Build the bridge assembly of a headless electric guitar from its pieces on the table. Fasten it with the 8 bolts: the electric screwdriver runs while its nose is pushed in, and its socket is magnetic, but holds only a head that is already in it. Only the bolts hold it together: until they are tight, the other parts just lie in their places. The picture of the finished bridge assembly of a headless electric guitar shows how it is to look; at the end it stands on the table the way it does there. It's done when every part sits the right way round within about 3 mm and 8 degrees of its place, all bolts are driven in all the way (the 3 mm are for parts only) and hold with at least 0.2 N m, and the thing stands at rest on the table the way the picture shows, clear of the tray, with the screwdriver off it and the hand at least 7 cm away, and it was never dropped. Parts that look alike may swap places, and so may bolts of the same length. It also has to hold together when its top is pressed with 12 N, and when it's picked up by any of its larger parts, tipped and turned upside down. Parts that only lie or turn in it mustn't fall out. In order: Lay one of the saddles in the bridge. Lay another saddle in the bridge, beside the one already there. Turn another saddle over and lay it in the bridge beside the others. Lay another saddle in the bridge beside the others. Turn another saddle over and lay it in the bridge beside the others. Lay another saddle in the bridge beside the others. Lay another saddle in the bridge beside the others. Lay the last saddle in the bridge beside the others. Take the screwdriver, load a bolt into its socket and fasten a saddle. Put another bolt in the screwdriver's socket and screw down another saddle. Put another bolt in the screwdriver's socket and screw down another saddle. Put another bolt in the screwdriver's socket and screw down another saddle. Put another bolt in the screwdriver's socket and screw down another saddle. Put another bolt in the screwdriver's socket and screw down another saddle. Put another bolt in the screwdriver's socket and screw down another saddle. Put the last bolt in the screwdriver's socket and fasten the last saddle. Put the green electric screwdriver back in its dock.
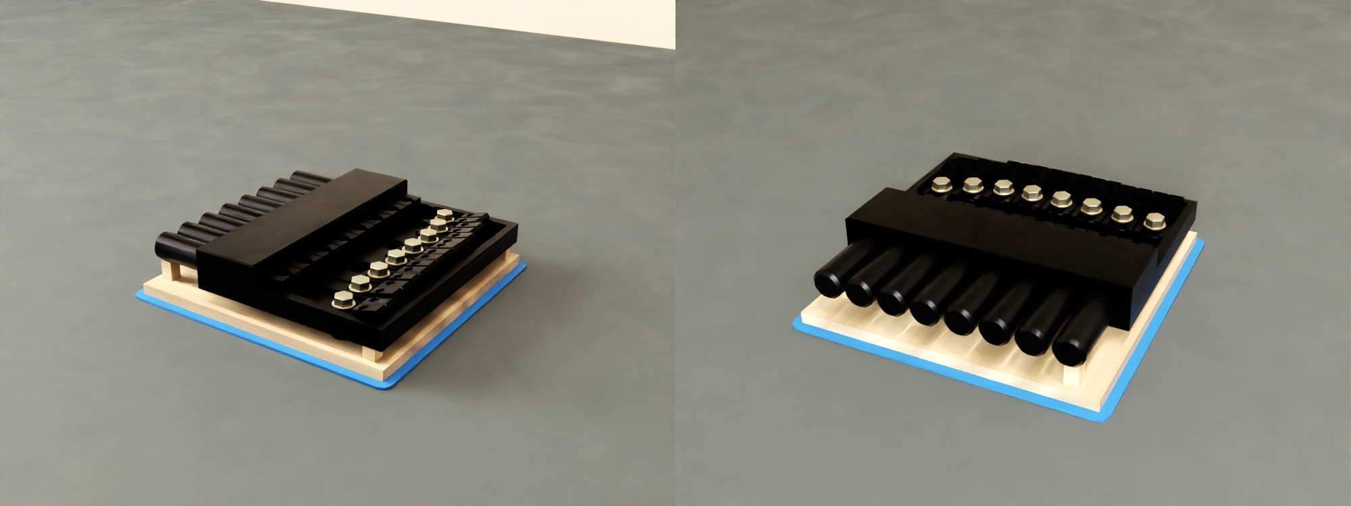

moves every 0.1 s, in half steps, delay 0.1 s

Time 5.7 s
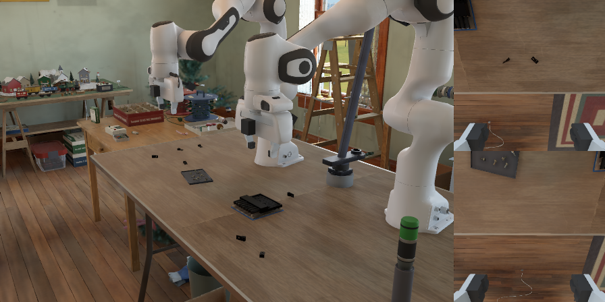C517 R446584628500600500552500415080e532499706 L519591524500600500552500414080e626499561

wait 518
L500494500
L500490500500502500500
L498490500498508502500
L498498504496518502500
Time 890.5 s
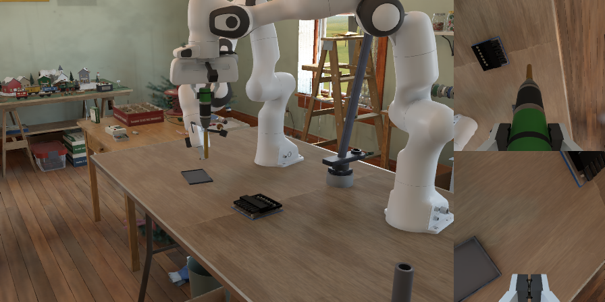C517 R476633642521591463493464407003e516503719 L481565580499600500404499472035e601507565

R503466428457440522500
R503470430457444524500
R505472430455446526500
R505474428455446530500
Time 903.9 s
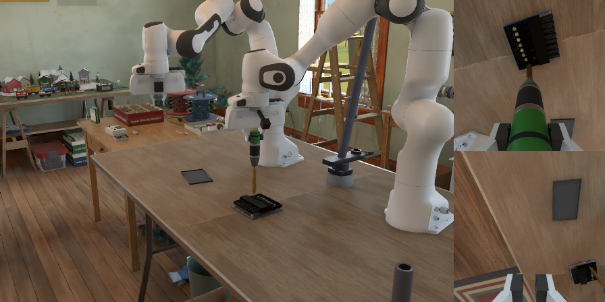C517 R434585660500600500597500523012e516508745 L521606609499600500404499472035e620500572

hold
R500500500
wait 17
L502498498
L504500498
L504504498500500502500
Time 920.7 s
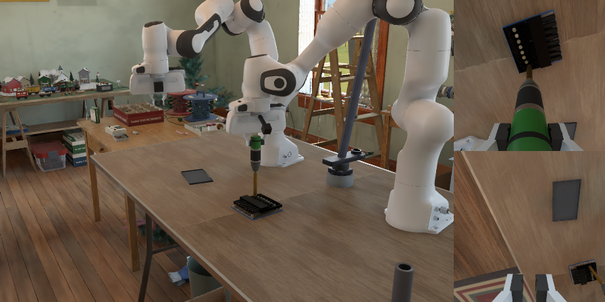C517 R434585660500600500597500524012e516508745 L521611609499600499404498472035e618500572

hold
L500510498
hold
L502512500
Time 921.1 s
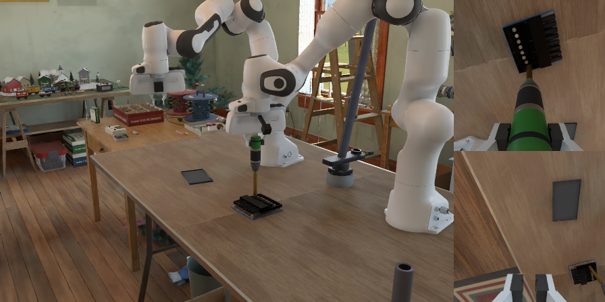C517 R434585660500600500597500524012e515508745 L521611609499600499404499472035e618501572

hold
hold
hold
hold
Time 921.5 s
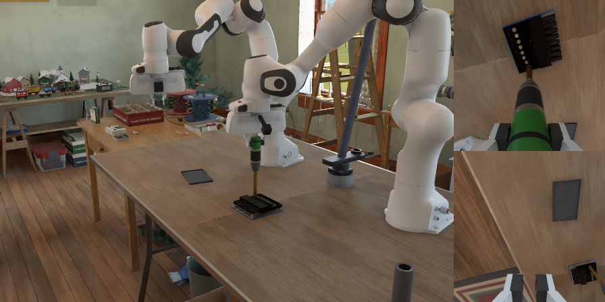C517 R434585660500600500597500524012e516508745 L521611609499600499404498472035e618501572

hold
hold
hold
hold
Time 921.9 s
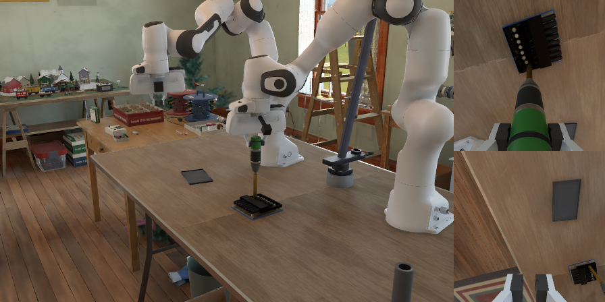C517 R434585660500600500597500524012e516508745 L521611609498600499404498472035e618501572

hold
hold
hold
hold
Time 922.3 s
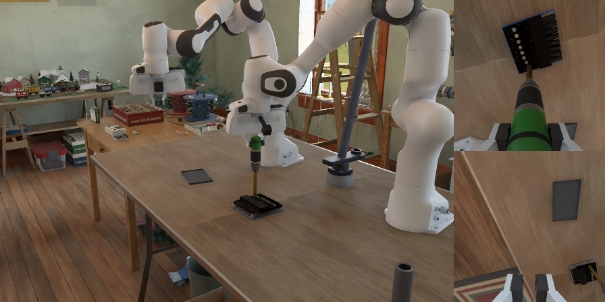C517 R434585660500600500597500524012e516508745 L521611609498600499404498472035e618501572

hold
hold
hold
hold
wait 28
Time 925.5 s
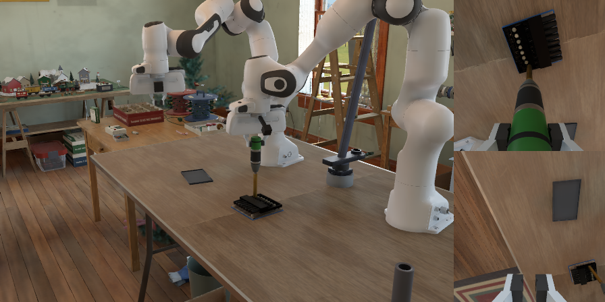C517 R434585660500600500597500524012e516508745 L521611609498600499404498472035e618501572

hold
hold
hold
hold
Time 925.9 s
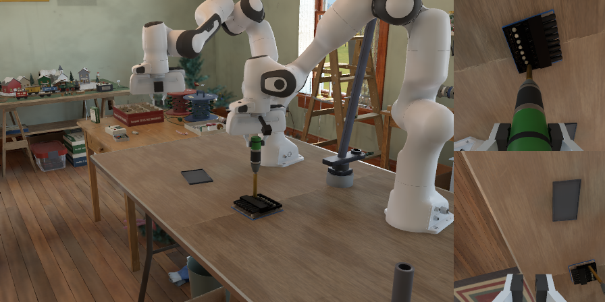C517 R434585660500600500597500524012e516508745 L521611609498600499404498472035e618501572

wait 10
R500496500 L500506500
R500492498 L500502500
L500496500
R500496498 L500490498
R500500500 L502482496
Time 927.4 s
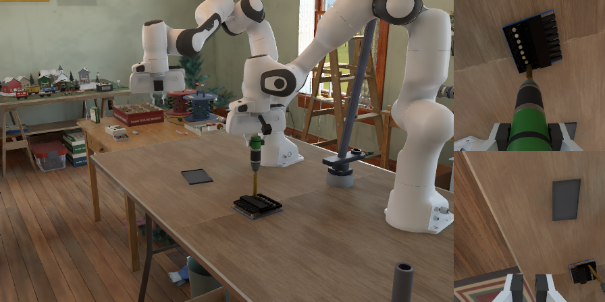C517 R434584660500600500597500524012e516508745 L521611609498600499404498472035e618500572

R500502500 L502472492
R500508500 L509464476
R502510498 L516468459500502500500
L525472437
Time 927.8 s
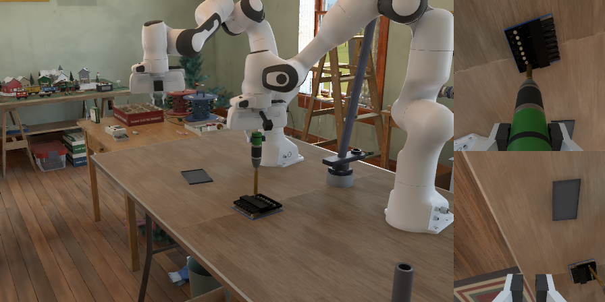C517 R434585660500600500597500524012e515508744 L522606606498600499404498472035e623499572

R500502500 L533476421500504498500
L538476409500504500500
L540478408500504500500
L542482404498504500500
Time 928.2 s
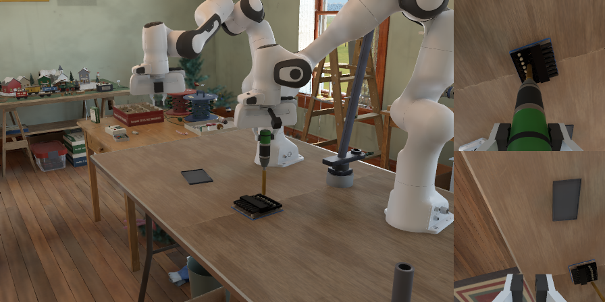C517 R434586660500600500597500524012e515508744 L529601591498600500403498475035e635498571

L544486402498504498500
L544484404498504498500
L544482408500504498500
L544482408500504500500e548508508
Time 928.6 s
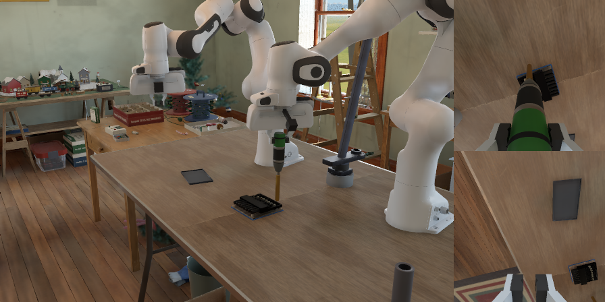C517 R434586660500600500597500524012e515508744 L538598570498600500402498478035e648498570

L544482410498504500500
L542482408498504500500
L542480406498504498500
L544480402498504498500
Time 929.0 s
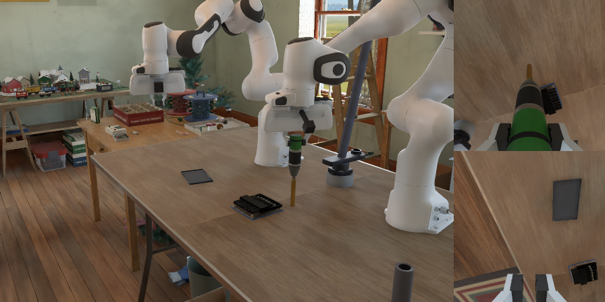C517 R434586660500600500597500524012e515508744 L547595551498600500402498482035e658500571

L544480400498504500500
L546482400500504500500
L546482400
L544480402498504498500
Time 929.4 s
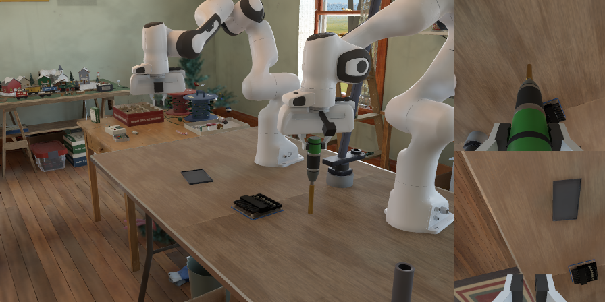C517 R434586660500600500597500524012e515508744 L556591530498600501401498486035e663502572

L544478402
L544476404498504498500
L544476404498504500500
L544478404498504500500
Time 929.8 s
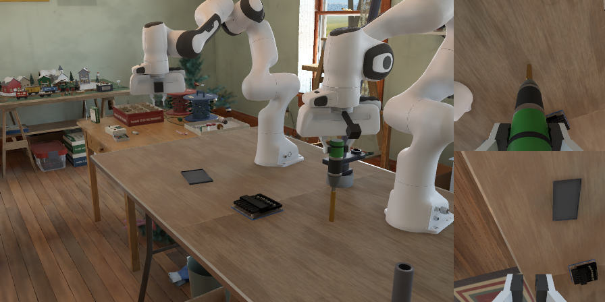C517 R434586660500600500597500524012e515508744 L566587510499600500401499489035e664502571

L544480404498504500500
L544480402498504498500
L546482398498504498500
L546480398
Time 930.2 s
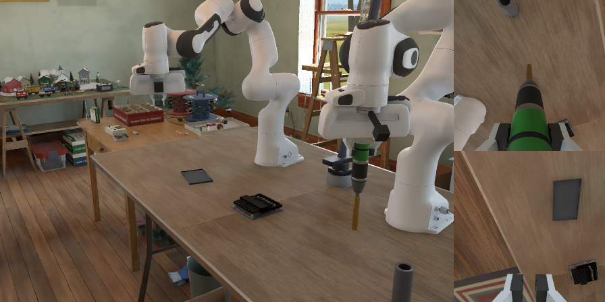C517 R434585660500600500597500524012e515508744 L575583490499600500400499492035e662501568

L544478400500504500500
L540480406
L538488409498504500500
L531500423
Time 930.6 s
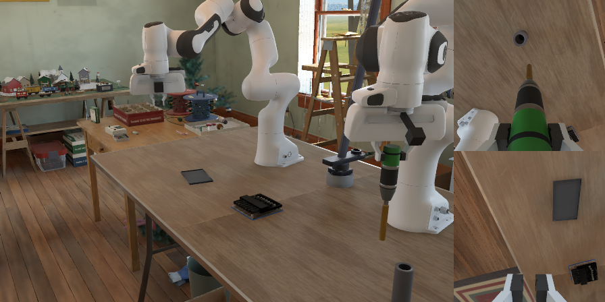C517 R434585660500600500597500524012e515508744 L585579470499600501400499496035e656499562

L524510441498502498500
L513522465
L505528480
L500534490
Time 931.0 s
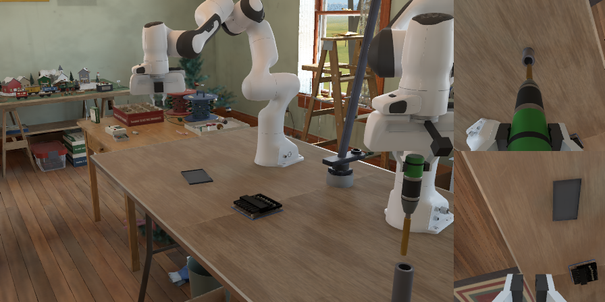C517 R434585660500600500597500524012e515508744 L590581457499600500400499497035e649499557

L498536494
L500540500
L500542502
L502546502
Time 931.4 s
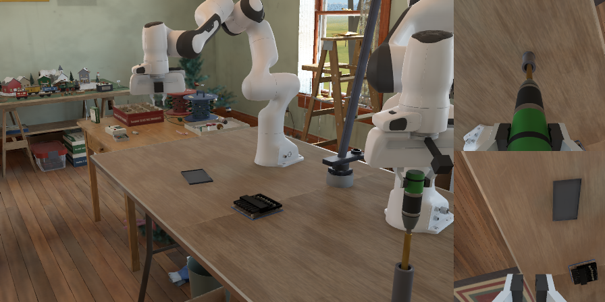C517 R434586660500600500597500524012e515508744 L590589456500600500400500497035e645498555

L502548500
L500554502
L496554502
L498550500
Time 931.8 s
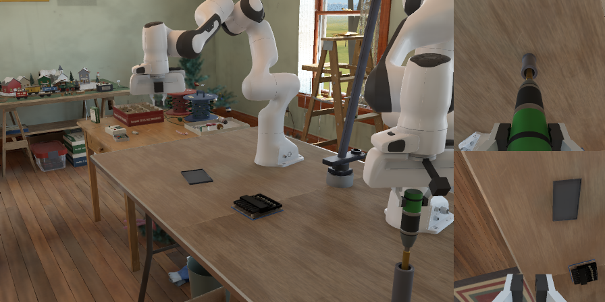C517 R434585660500600500597500524012e515508744 L590600456499600500400499497035e641499552

L500542498
L502532500
L502526502
L502518502
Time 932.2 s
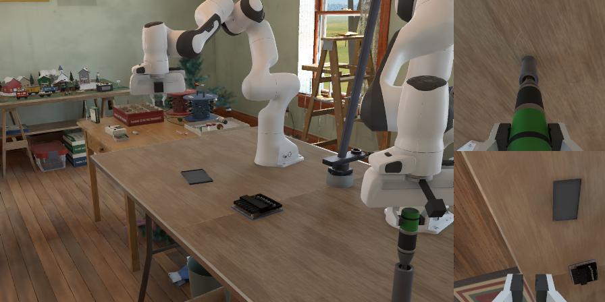C517 R434585660500600500597500524012e515508744 L590610456500600500400500497035e635499548

L502514502
L500508500
L500504500
hold
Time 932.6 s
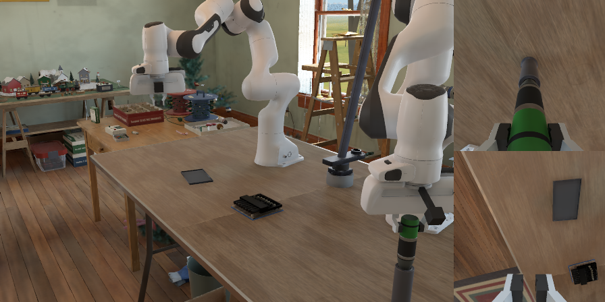C517 R434586660500600500597500524012e515508744 L590614456500600500400500497035e633500547

L500500500
hold
hold
hold
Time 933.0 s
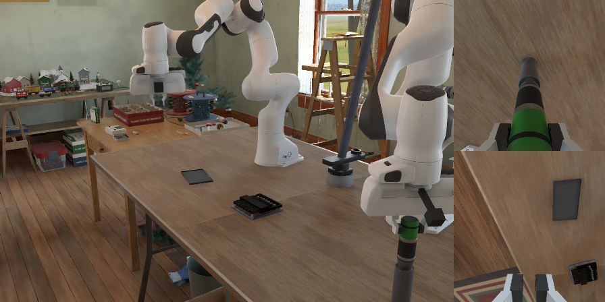C517 R434586660500600500597500524012e515508744 L590614456500600500400500497035e632500547

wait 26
L500500500500500500523
hold
hold
hold
hold
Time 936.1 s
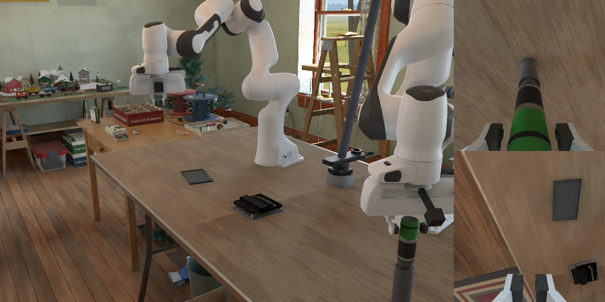C517 R434586660500600500597500524012e515508744 L590614456500600500400500497057e632500547

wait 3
L500498500
hold
L500494500
L500486502
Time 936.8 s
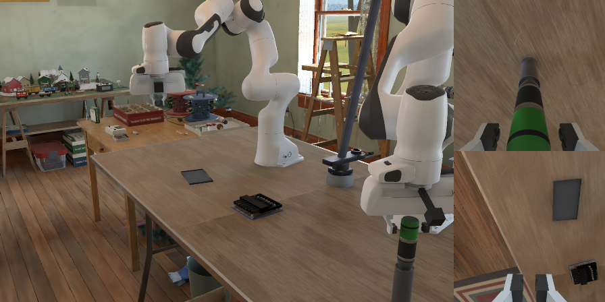C517 R434586660500600500597500524012e515508744 L590614456500600500400500497058e633500547

L500472502
L498462500
L500454500
L502450500
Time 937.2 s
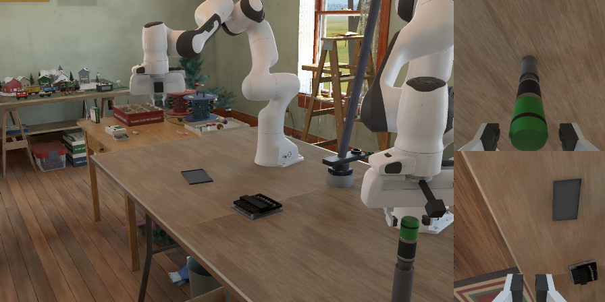C517 R434586660500600500597500524012e515508744 L590609456499600499400499497058e636499549

L500448500500494500500
L492450504502486500500
L486454505502472500500
L482458505500458500500
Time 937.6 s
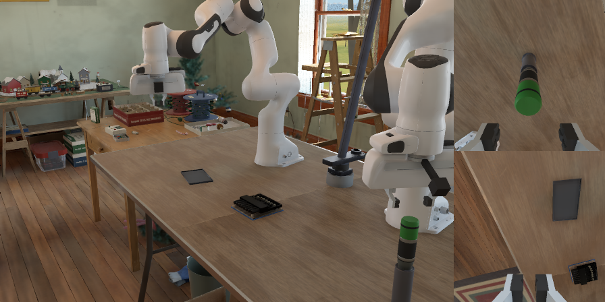C517 R434586660500600500597500524012e515508744 L590598457499600500400499492058e642498553

L480464505500444500500
L474466505500434500500
L472472507502434500500
L472476507500440500500
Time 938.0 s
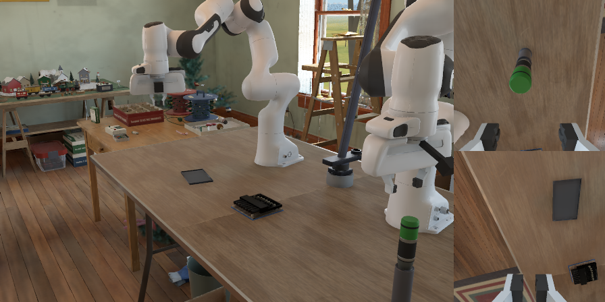C517 R434585660500600500597500524012e515508744 L585590458500600499411499455058e644498555

L480482505500454500500
L486488501500470500500
L492492500500482502500
hold
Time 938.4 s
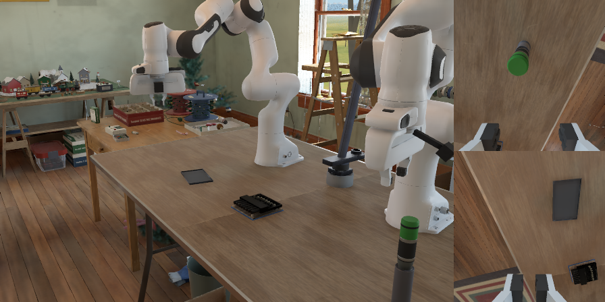C517 R434585660500600500597500524012e515508744 L581586459500600499432499426058e643498556

hold
hold
hold
hold
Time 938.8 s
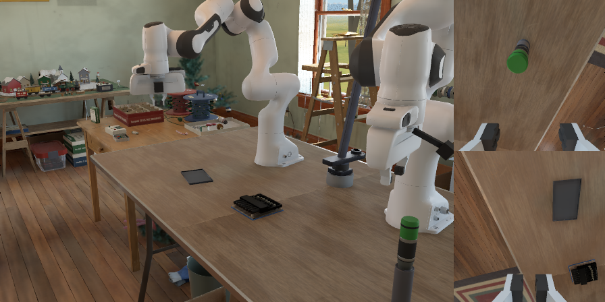C517 R434586660500600500597500524012e515508744 L580585459499600499435499424058e643498556

hold
hold
hold
hold
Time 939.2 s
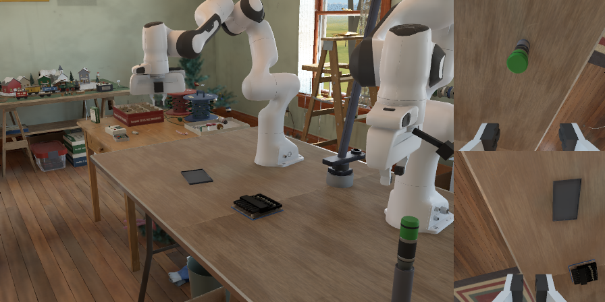C517 R434586660500600500597500524012e515508744 L580585459499600499435499424058e643498556

hold
hold
hold
hold
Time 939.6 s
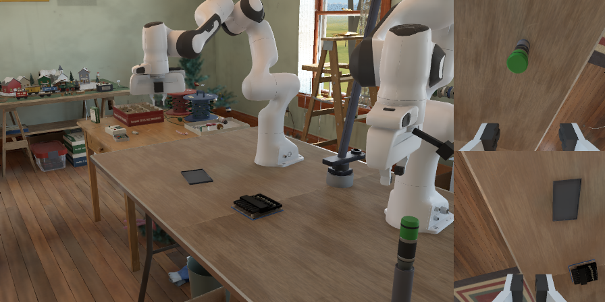C517 R434586660500600500597500524012e515508744 L580585459499600499435499424058e643498556

done
